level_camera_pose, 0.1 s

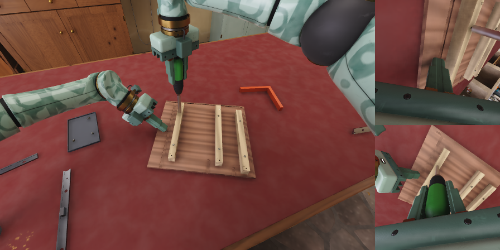R -28 266 402, 0 100 0, 79 0 61, 30. L -82 423 344, 69 72 -11, 71 -69 -12, 0. Base. Head -8 50. Camera 1205, 0 77 64, 100 0 0
R493567350500600500579500561030 L479606336569572489571431488000 B500500500 E500500

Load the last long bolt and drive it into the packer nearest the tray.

R493568351500600500579500561020 L479607336568572488571431488000 E501500
